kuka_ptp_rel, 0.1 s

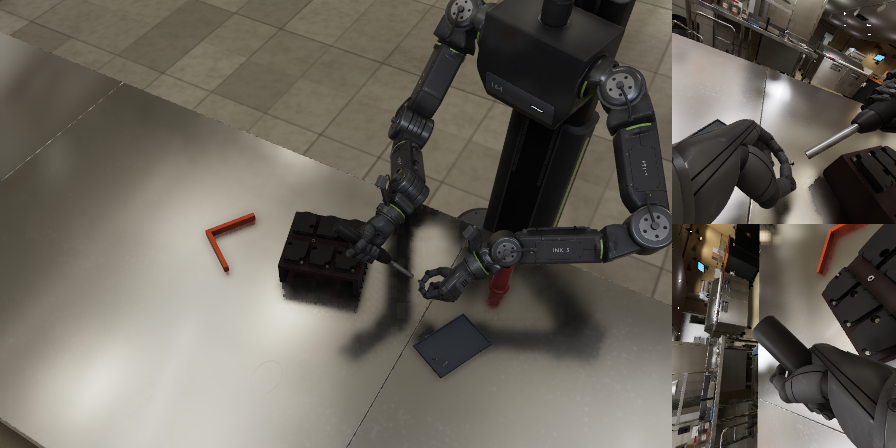R joints 44 -2 -39 75 -17 -51 172, 715 35 218, 82 57 10, 48 -57 -67, 0, tips 30 55 85, 17 30 59, 5 29 59, -8 25 56, -18 25 53. L joints 49 48 -71 100 24 -31 125, 595 113 93, 28 -82 -50, -88 -43 21, 0, tips 15 -33 90, 16 -44 91, 6 -37 57, -8 -35 50, -18 -34 46. Torso joints 687. Base. Camera 1339 598 1326, -45 -46 -76, -71 71 0

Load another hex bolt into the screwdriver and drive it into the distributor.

L: PTP_REL {A1 -0.04, A2 -0.05, A3 0.04, A4 0.05, A5 -0.08, A6 -0.08, A7 0.04}
